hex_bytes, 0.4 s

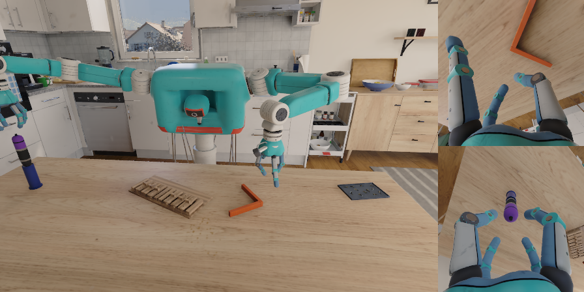R -775 261 838, 0 100 0, 95 0 -30, 62, tips 0 -38 123, 37 0 123, 0 38 123, -37 0 123. L 166 411 712, 0 100 0, -100 0 -5, 18, tips 0 15 123, 90 0 114, 0 -16 123, -96 0 109. Base. Camera 535, -1 40 92, 100 2 0

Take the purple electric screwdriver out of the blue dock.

8038009F1800800800813800800800800800800800800800800800800800800800800800800DBD800800800800800800800800800800800800800800800
